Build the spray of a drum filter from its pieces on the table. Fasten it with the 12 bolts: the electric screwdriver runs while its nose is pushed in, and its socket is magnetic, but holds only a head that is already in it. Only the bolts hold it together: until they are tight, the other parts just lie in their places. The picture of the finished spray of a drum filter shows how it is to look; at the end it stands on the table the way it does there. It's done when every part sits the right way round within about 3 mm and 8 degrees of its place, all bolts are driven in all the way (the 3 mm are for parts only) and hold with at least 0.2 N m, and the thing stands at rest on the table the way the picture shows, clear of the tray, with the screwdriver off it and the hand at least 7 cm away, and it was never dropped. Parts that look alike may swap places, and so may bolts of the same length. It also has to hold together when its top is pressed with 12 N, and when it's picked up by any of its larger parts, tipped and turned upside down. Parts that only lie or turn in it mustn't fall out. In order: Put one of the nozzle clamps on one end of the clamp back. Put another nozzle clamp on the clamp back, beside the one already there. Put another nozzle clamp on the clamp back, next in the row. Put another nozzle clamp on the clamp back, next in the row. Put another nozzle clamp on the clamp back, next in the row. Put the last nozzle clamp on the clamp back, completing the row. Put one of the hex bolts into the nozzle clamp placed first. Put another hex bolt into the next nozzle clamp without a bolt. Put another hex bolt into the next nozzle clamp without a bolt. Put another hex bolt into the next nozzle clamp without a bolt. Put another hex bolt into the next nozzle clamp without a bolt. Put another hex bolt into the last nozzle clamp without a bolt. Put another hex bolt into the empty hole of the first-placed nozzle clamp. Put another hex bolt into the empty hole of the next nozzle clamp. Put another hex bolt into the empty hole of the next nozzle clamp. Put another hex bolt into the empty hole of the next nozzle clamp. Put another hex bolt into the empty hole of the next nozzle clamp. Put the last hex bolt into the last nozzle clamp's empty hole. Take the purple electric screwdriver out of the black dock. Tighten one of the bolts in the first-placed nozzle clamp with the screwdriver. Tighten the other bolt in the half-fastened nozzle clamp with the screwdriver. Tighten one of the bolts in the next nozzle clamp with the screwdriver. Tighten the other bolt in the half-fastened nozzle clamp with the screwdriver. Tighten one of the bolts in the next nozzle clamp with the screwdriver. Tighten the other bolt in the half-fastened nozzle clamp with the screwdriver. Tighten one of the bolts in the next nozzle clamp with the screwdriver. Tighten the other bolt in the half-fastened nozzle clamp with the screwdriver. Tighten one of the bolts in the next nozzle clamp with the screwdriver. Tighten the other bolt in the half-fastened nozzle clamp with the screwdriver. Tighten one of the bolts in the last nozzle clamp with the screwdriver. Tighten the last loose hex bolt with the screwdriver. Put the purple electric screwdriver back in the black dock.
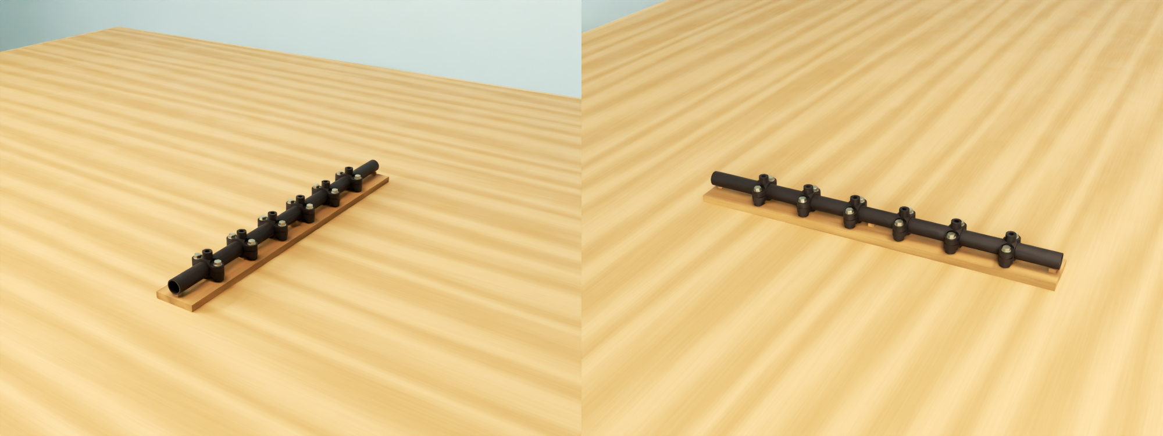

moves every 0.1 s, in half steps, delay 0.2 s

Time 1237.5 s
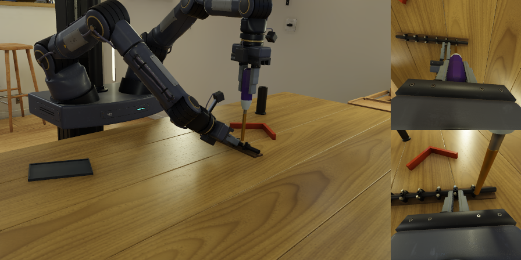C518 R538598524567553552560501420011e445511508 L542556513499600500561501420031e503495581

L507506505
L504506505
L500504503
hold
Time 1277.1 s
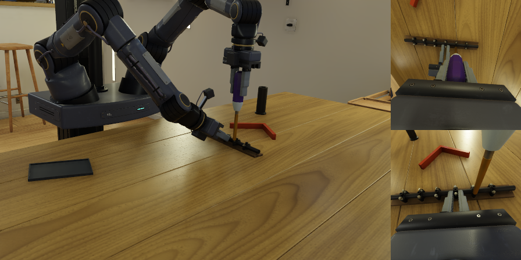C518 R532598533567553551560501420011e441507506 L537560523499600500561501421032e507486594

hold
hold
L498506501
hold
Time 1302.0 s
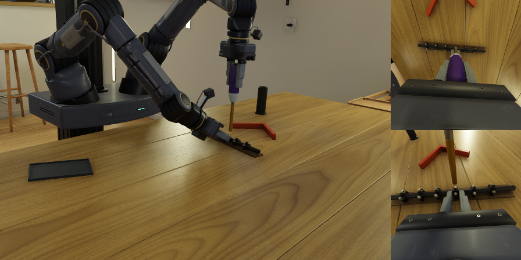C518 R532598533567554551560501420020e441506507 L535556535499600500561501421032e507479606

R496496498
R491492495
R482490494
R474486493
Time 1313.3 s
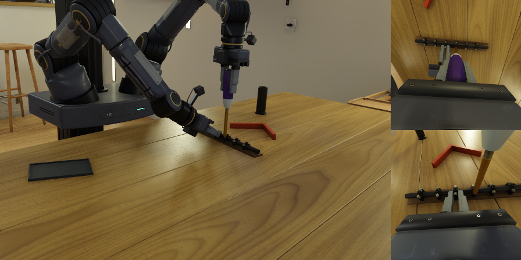C518 R525598541568553552560501420011e437505504 L530560532499600500561501421031e506480603

hold
L498506501
hold
hold
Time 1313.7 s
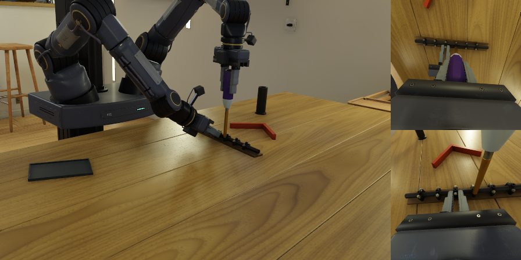C518 R525598541568553552560501420011e437505504 L530560532499600500561501421031e506480603

hold
L498506501
hold
hold
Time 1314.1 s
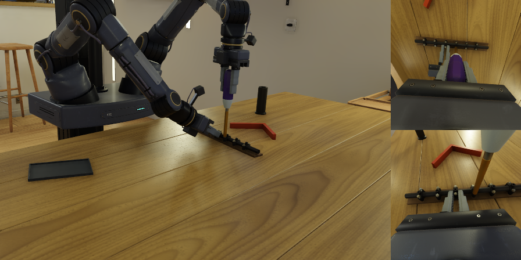C518 R525598541568553552560501420011e437505504 L530560532499600500561501421031e507480603

hold
L498506501
hold
hold
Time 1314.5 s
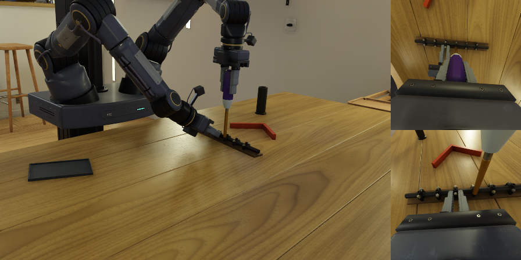C518 R525598541568553552560501420011e437505504 L530560532499600500561501421031e507480603

hold
L498506501
hold
hold
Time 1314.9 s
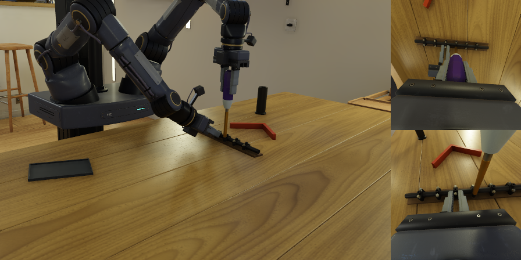C518 R525598541568553552560501420011e437505504 L530560532499600500561501421031e507480603

L498506501
hold
hold
L498506501
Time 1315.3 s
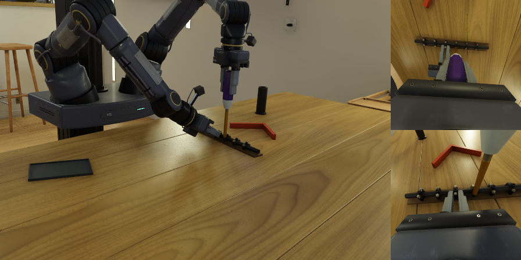C518 R525598542568553552560501420011e437505504 L530561532499600500561501421031e507480603

hold
hold
L498506501
hold
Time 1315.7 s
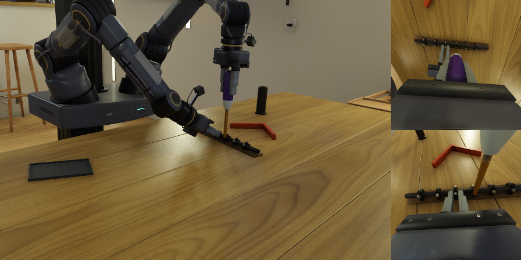C518 R525598541568553552560501420011e437505504 L530561532499600500561501421031e507480603

hold
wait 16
L498502501
L498498501
L497492500
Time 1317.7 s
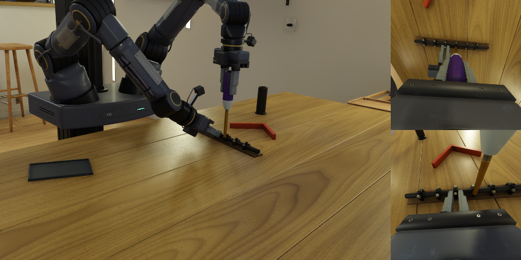C518 R525598542568553552560501420011e437505504 L530561532499600500561501421031e507480603

L497486500
L498480501
L497472505
L492478519
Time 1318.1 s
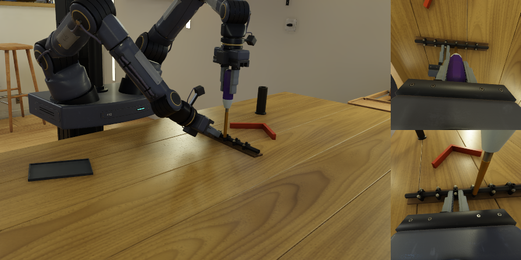C518 R525598542567553552560501420011e437505504 L530559531499600500561501421031e506479603

L485484532
L482486545
L481490548
L487498533
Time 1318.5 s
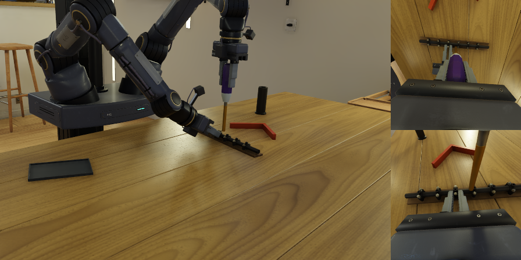C518 R525598542567553552560501420011e437505504 L528555536499600500561500421031e504475610

L494506515
hold
hold
hold
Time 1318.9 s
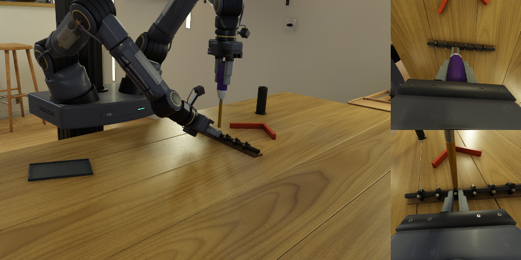C518 R525598542567553552560501420011e437505504 L526556542499600500561501421031e504473613

hold
hold
hold
hold
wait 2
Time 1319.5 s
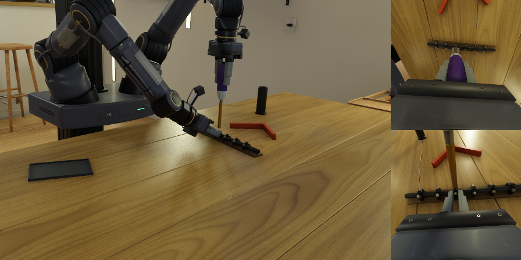C518 R525598542568553552560501420011e437505504 L526556542499600500561501421031e504473613

hold
hold
hold
hold
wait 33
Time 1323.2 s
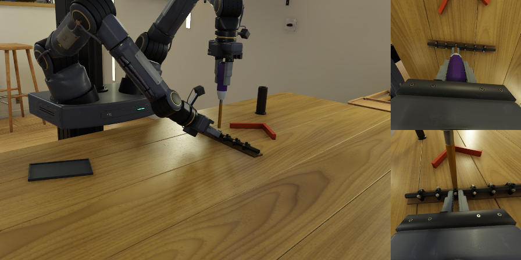C518 R525598542568553552560501420011e437505504 L526556542499600500561501421031e504473613

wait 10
L502498503
L505498506
L506500508
L506504508
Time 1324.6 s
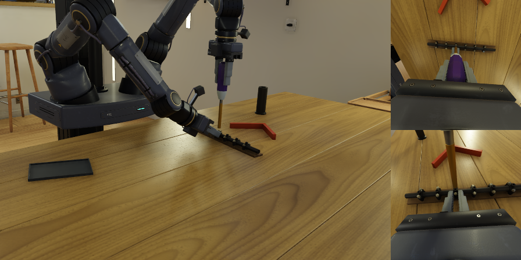C518 R525598542568553552560501420011e437505504 L526556542499600500561501421031e504473614

L503504508
L500502503
hold
hold
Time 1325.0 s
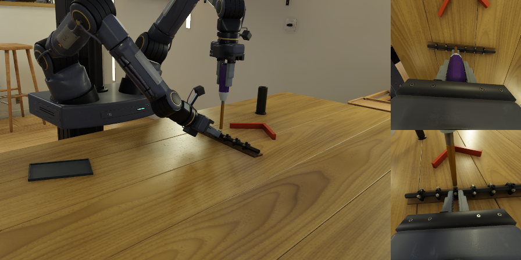C518 R525598542568553552560501420011e437505504 L528557544499600500561501421031e504473614

L498498501
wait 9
L498498501
L498502501
L498506501
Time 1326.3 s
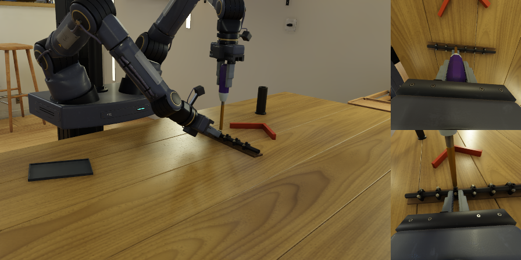C518 R525598542568553552560501420011e437505504 L528558543499600500561501421031e504473614

L498506501
L498508501
L498506501
L498506501
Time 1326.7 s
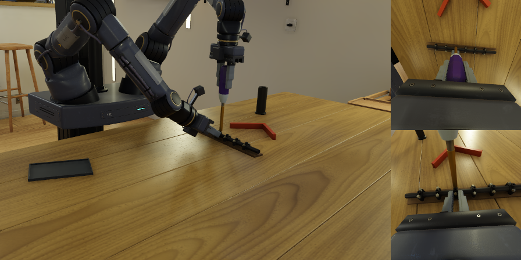C518 R525598542568553552560501420011e437505504 L528559543499600500561501421031e505474613

hold
hold
L498506501
hold
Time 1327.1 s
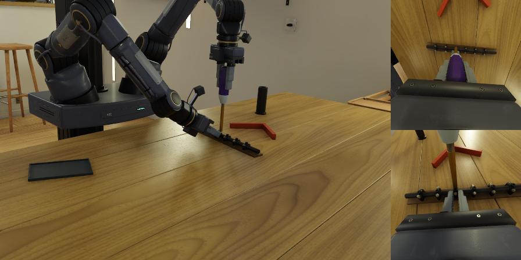C518 R525598542568553552560501420011e437505504 L528559543499600500561501421031e505474613

hold
L500506503
hold
hold
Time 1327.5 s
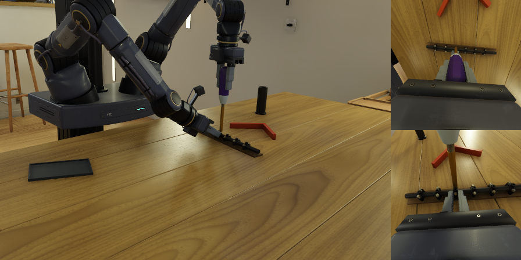C518 R525598542568553552560501420011e437505504 L528560543499600500561501421031e505474613

L498506501
hold
hold
hold
